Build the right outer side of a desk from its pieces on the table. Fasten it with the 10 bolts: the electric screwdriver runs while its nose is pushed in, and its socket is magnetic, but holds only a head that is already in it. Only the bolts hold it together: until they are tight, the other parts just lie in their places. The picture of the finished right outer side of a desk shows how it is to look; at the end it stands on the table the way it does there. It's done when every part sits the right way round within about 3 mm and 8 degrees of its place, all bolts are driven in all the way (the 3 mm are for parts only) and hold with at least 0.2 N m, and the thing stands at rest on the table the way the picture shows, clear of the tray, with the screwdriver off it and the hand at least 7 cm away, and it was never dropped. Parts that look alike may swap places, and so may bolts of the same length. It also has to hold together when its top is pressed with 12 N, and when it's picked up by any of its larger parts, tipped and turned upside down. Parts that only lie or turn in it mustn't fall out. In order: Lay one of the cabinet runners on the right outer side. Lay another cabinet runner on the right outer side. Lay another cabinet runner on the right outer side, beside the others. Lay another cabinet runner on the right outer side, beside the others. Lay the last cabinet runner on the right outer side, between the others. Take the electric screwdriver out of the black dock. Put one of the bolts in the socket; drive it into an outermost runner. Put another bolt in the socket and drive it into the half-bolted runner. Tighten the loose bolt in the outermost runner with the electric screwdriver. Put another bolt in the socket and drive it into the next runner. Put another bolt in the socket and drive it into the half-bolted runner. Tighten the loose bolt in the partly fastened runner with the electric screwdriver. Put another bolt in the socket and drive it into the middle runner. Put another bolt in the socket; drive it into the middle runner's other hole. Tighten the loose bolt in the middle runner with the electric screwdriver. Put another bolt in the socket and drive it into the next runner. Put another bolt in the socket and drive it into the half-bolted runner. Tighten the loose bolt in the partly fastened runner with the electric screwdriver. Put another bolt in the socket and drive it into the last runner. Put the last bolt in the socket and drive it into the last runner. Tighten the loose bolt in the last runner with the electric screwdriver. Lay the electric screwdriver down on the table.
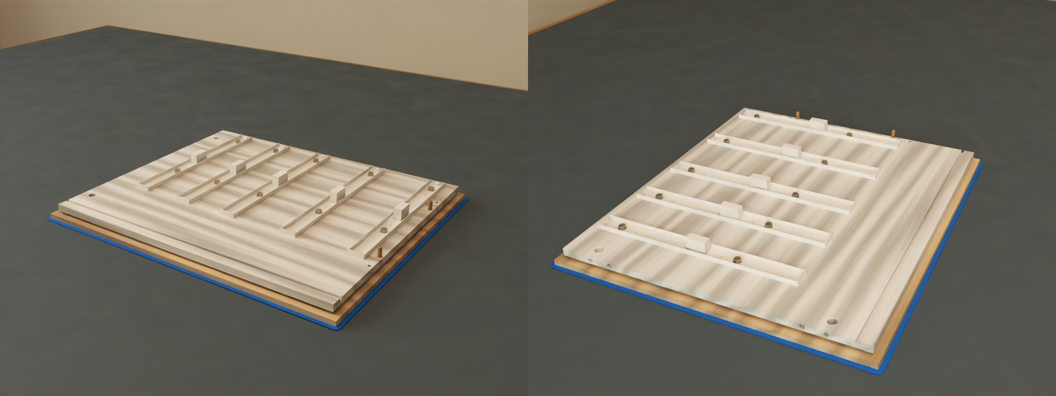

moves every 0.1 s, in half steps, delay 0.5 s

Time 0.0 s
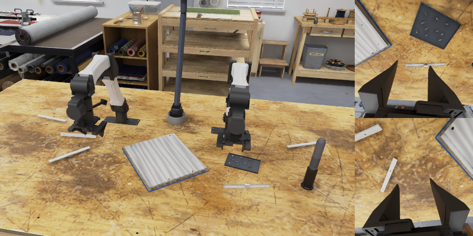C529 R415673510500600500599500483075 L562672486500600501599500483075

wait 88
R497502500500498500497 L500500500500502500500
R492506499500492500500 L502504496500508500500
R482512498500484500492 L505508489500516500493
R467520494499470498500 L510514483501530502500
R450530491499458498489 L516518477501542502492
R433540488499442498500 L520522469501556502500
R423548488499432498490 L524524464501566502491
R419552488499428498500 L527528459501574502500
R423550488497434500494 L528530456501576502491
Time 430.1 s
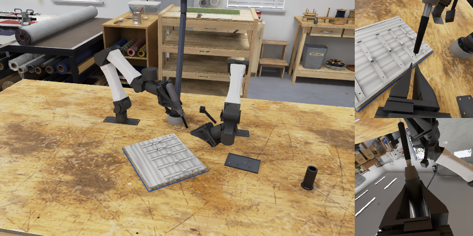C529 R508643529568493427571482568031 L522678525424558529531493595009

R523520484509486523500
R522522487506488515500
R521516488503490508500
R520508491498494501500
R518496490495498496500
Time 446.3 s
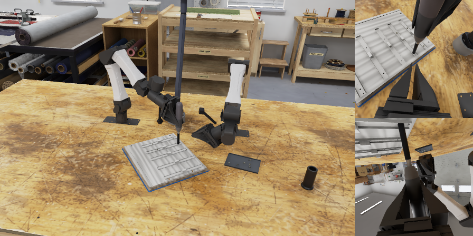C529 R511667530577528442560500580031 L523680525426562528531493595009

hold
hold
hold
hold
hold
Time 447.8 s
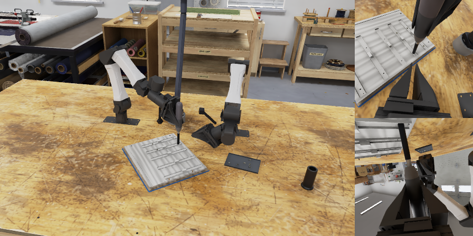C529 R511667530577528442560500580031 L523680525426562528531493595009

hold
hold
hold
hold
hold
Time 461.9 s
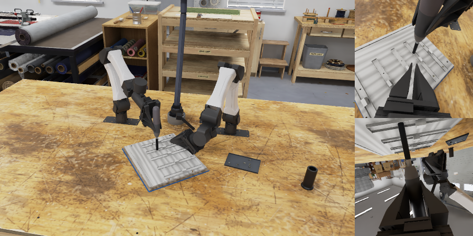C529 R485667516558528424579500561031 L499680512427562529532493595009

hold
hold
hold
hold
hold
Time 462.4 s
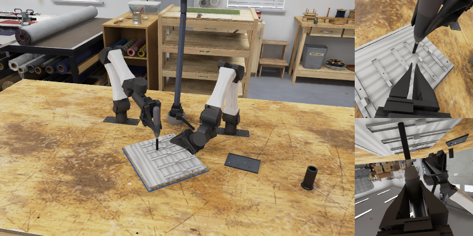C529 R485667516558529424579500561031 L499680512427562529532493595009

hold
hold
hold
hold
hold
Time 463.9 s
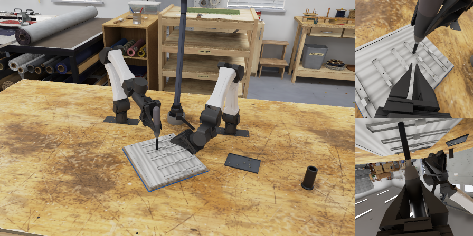C529 R485667516558529424579500561031 L499680512427562529532493595009

hold
hold
hold
hold
hold
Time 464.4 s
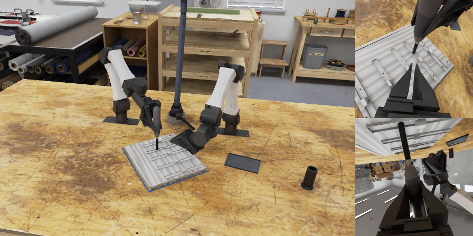C529 R485667516558529424579500561031 L499680512427562529532493595009

hold
hold
R505482494
R502496499499500498500 L507502495499500498500
R498514504505500504500 L518506487497498495500
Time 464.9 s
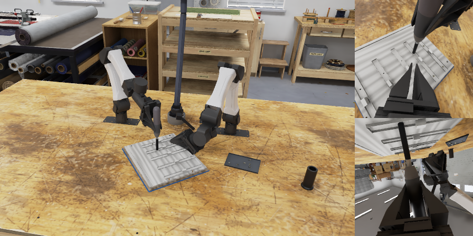C529 R485667516558529424579500561031 L499680512427562529532493595009

R492534513513500508500 L532508475494494492500
R484556523519500513500 L546512465491490487500
R480576531524500517500 L564514453490486482500
R473592538531500520500 L580516447490484478500
R473592538532502521500 L593516445487482475500
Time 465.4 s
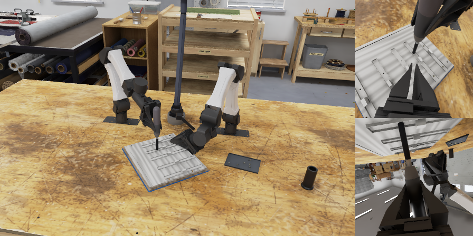C529 R485667516558529424579500561031 L500680512428562529532493595009

R474588540 L600516447488482472500
L605516451489482471500
R475582537532500521500 L606516456492484471500
L607516462494484470500
L608516469497484471500
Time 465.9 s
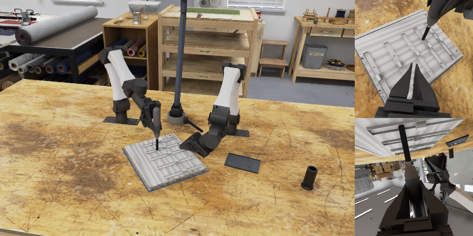C529 R485669517558530424579500561031 L511683503433572518523496597009

L610516479498484470500
L612514485498486470500
L610514494501486470500
L611514498504486471500
L607514506504488471500
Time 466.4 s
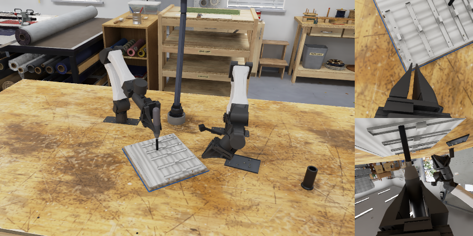C529 R485670517558530425579500561031 L535687491450586503508501600009

L603514511507488471500
L595516517508488473500
R474576536 L587518520507490475500
R480554524523502516500 L573518520508492480500
R490528510513502508500 L557516516507494485500
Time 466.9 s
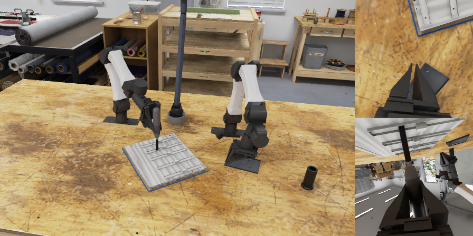C529 R485670517558530424579500561031 L561691488472596499495500600009

R494508502507502503500 L538512510505496489500
R500490497500502497500 L522510507
R502488496498502497500 L511506505
hold
hold
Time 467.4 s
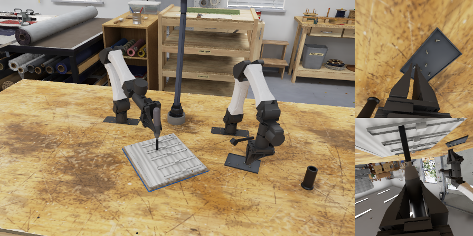C529 R485669517559530425579501562031 L582694492493600502486497599009

R502492496
hold
hold
hold
hold
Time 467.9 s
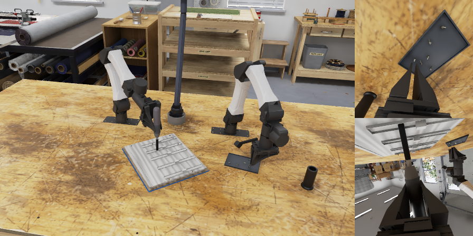C529 R485667516558529424579501561031 L587696493497600504484495599009

hold
L502500499
hold
hold
hold
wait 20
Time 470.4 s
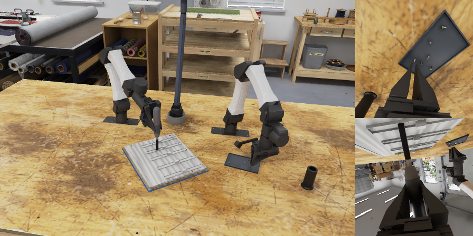C529 R486667516559529424579501561031 L587696493497600504484495599009

hold
hold
hold
hold
hold
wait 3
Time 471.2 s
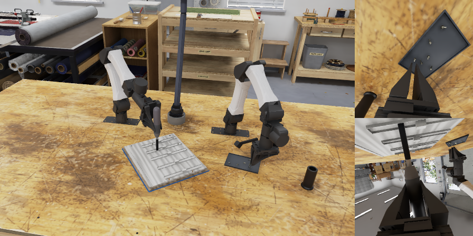C529 R486667516559529424579501561031 L587696493497600504484495599009

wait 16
L501502502
L501508502
L500514500
L500520500
L501520502
L501516502
L500510500
L500506500
hold
hold
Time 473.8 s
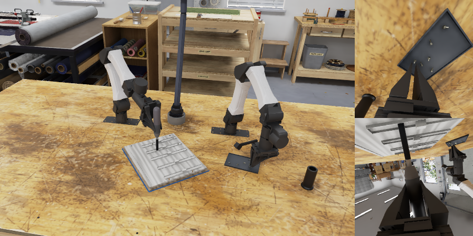C529 R486667516558529424579501561031 L587699493497600504484495599009

hold
hold
hold
hold
hold
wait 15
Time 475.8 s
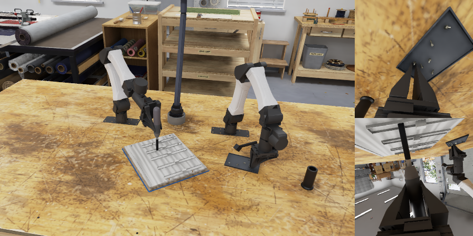C529 R486667516558529424579501561031 L587700493497600504484495599009

hold
hold
L501502502502500499497
hold
hold
L501502502500500500497
hold
L501502502502500499504
hold
R500500500500500500500 L500500500500500500500
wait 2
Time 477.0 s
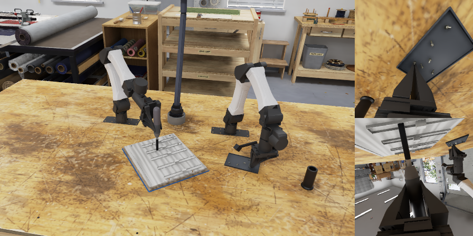C529 R486667516558529424579501561031 L587700493497600504484496599002

hold
hold
hold
hold
hold
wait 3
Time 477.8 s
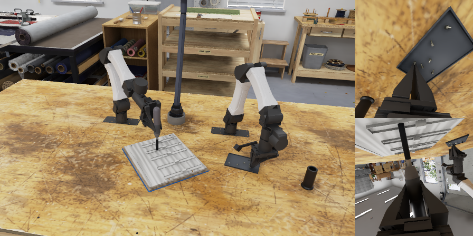C529 R486667516559529424579501561031 L587700493497600504484496599002

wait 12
R502490496499500498500
R505472489494500495500
R505458487490500492500
R506450488
R508448490 L501498502
R507448493 L501494502
R506448491490502492500 L497488500
R506450491493504493500 L491482497500502503500
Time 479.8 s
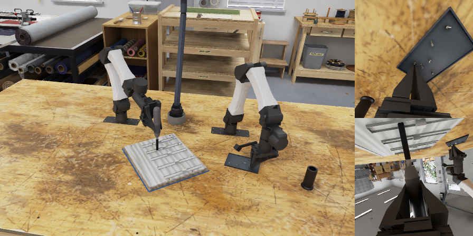C529 R485667516558529424579500561031 L587700493497600504484496599002

R506454488497506492500 L481476494497504507500
R508454487500510490500 L468470488495508511500
R509452484504518488500 L451470483494512516500
R509448481507526485500 L434474478492516523500
R508448477510534483500 L419478478489520527500
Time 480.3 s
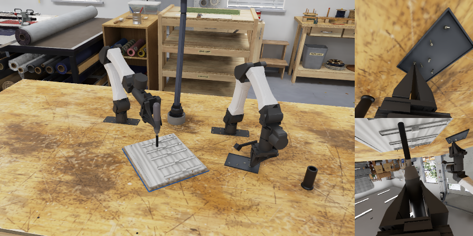C529 R486661516558529424579500561031 L587699493497600504485496599002

R508450473510540479500 L407482479490524531500
R508454473508544477500 L403484483490526531500
R507458471506548477500 L398484486490526534500
R507458471501548477500 L396484494492526535500
R505458472497548475500 L393484501492526535500
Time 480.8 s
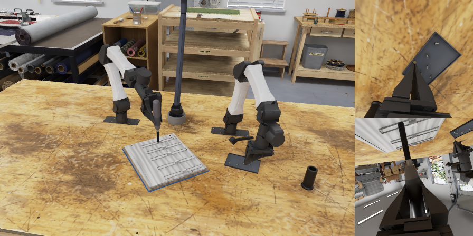C529 R486656515548536420587492549031 L576693489485599500493499600002

R505458472494548475500 L391486508495526535500
R503458473493548476500 L389484512495526535500
R503460473488548476500 L389484516498526536500
R503460473484548477500 L390484523500526534500
R504464475482544478500 L391482532500528534500
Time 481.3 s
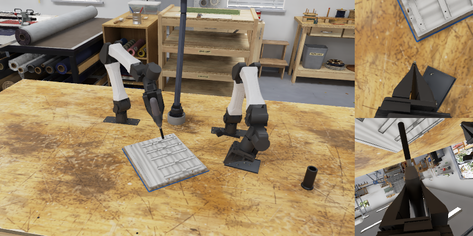C529 R486652511522542412597478514031 L553689486459591499513508599002

R504468478481540479500 L395480539501526533500
R506474481480534482500 L400480543503524532500
R506478484480528485500 L409480541503522529500
R507482485484520487500 L424478534502518523500
R505486487 L441478527503514518500
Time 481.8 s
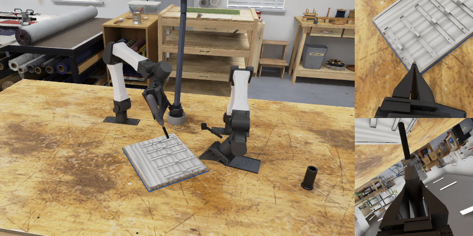C529 R485647507494538408592465480031 L528685490436576508530516594002

R505488489490508492500 L459478519502508510500
L476482512502504506500
L487488506
hold
L499496498
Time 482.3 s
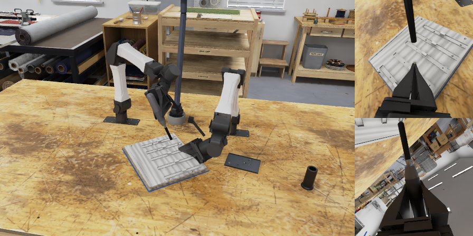C529 R486646504478532408583456465031 L507680499423560521542523588002

hold
hold
hold
hold
hold
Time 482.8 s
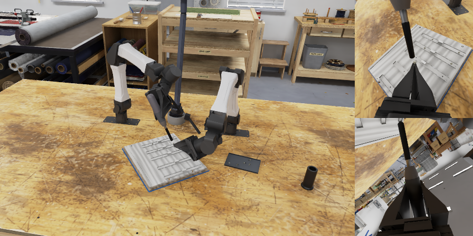C529 R487647504477531408583456465031 L503678501421557524544524587002

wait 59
L497494500497500495500
L496486501492496486500
L496484501491496484500
R503484493 L494484502
R503486493493504493500 L494488502499500498500
R503486493493502493500 L496490501501500502500
R504488495494502495500 L497494500
L496494498
R502490496497502495500 L495496496501500504500
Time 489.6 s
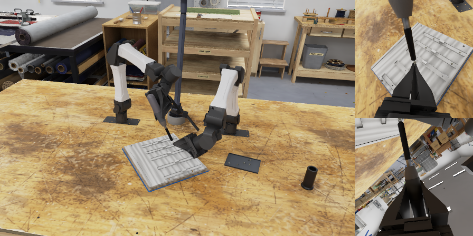C529 R487647504477531408583456465031 L502676501425563521544525586002

R503492498 L497494495
R506492498497500495500 L497496495
R508490497495498493500
R507492495 L497496495504496499500
R505494497498500497500 L496494498517490496500
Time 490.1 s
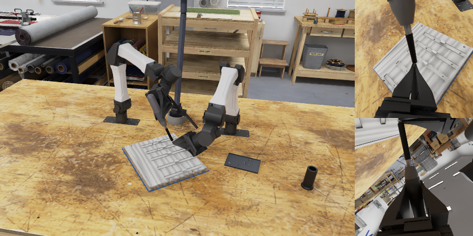C529 R487647504477531408582456465031 L501675501426564520544525586002

R505492497498500497500 L497494500527486493500
R507490495497500495500 L498494501530486491500
L500494503531486493500
R507490495 L500494503531486493500
R505488494492492496500 L498492504525490494500
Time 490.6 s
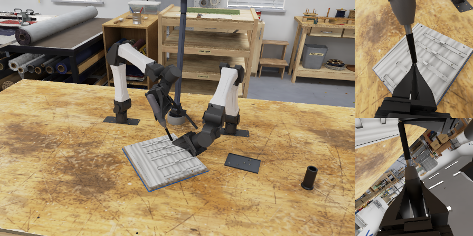C529 R486647504478531408582455465031 L501675501426564521544523587002

R505484494483478497500 L497492502516494499500
R508480494477464499500 L497490502
R511478495474460501500
R512476496472460502500
R509476499471460501500
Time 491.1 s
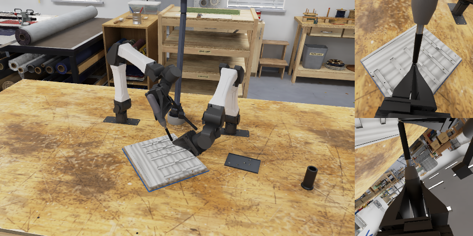C529 R487647504477531408582456465031 L502675501429564527535499594002

R509476499471460501500
R509476499471460501500
R507476500472460502500
R508474501472460502500
R507474503472462502500
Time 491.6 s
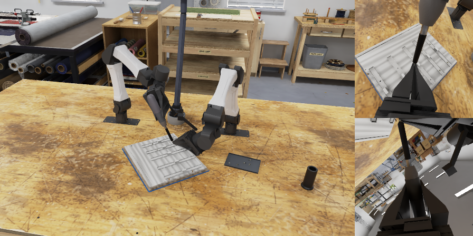C529 R487646503500519402590457492031 L502675502430565530533492594002

R504476502472462502500
R504476502472460502500
R502476503472460505500
R502478503472462505500
R502480503472462505500
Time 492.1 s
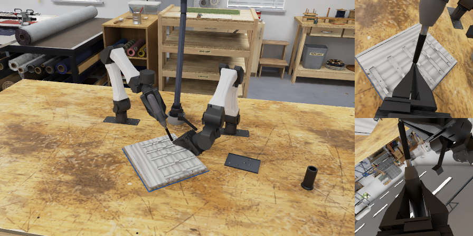C529 R489645504532503405588463529031 L502675501430565530533493594002

R501480502481480501500 L497492500
R501478502497506495500 L496490498
R500478497508528490500 L496490498501500504500
R499482496512536489500
R499482496514538488500
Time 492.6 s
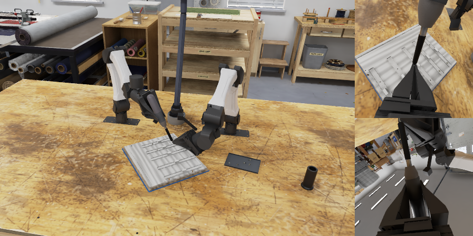C529 R489645505560491421576475560031 L502675502429564530533493594002

R498482497514538488500
R498478497506526488500 L497496500500500503500
R498468497493510490500 L500500500500500500500
R500460497486498490500 L502504499499500498500
R500452497482498488500 L504510499499500496500
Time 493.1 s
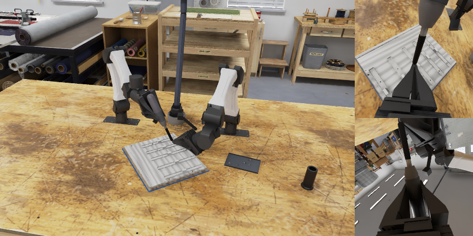C529 R489644505556493417579473556031 L502674501429564530533492594002

R502448496 L506512498
L504512499498500494500
L504510499
R499448496
hold
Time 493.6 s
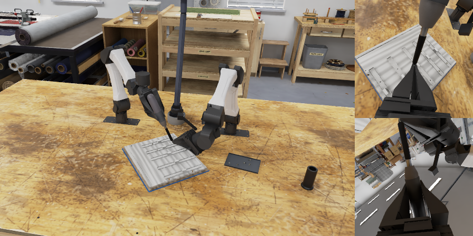C529 R488644504541498409586467539031 L502674502429564530533492594002

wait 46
L504510499499500496507
hold
hold
hold
hold
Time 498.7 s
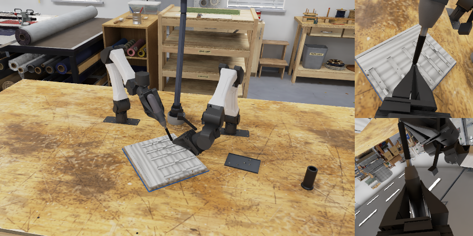C529 R488645504541498409586467540031 L502675501429564530533492594002

L506506498
L509506496
R504456495485500493500 L513512494499500498500
R505462494488498496500 L514518492
R505472489493496505500 L515524494
R509486489498492514500 L514526495
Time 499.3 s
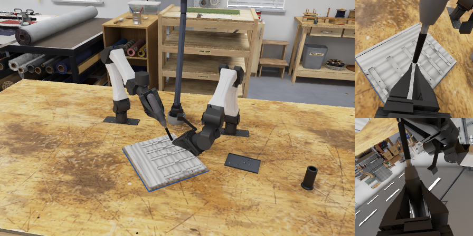C529 R488644504541498409586467540031 L502675501430565530533492594009

R513494484502490523500 L512526496498500497500
R515502480505486528500 L508524497
R517506479507484531500 L505516497
R518508477509482530500
R518510477508482529500
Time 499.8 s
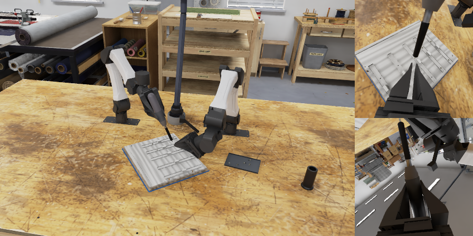C529 R489644503543499410586470541031 L504678500430565530533492594009

R517514476508480526500
R517514479507482520500
R518514480502486513500
R517508483497490507500
R514504485494494502500
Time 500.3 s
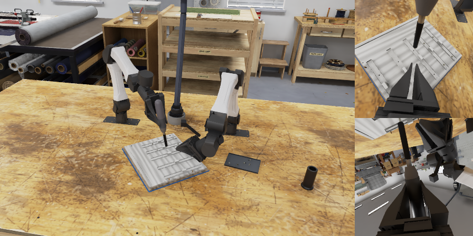C529 R491652501550524416587489548031 L506682500431566529532492594009

R514496488
R511488488491500494500
R510482486
hold
hold
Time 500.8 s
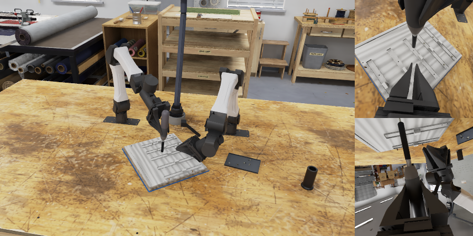C529 R494661498553543427581499559031 L506682500431566529532492594009

hold
hold
hold
hold
hold
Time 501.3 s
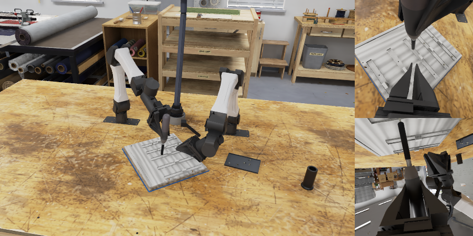C529 R494664499553545428580500560031 L506682500431566529532492594009

hold
hold
hold
hold
hold
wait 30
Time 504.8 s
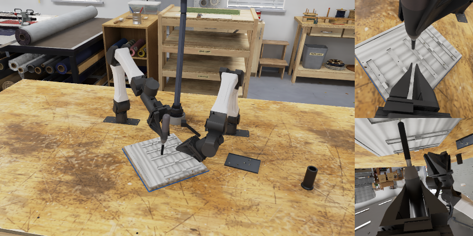C529 R494664499553545428580500560031 L506682500431566529532492594009

hold
hold
hold
hold
hold
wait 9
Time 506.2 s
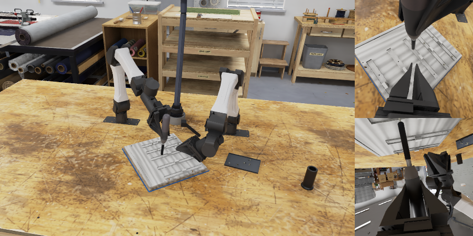C529 R494664499553545428580500560031 L506682500431566529532492594009

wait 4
R511476488
R512480489491500494500
R513482491
R512480489
R511480488
R510480486
R510480486
R510478486
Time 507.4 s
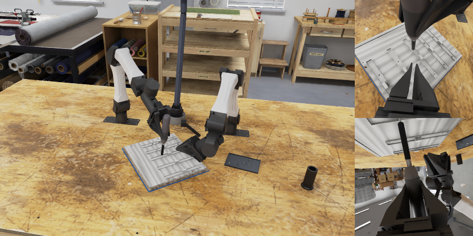C529 R495665499553546429580500560031 L506682500431566529532492594009

R508476487
R509474491
R510476493
R509478491490502492500
R508482490491502494500
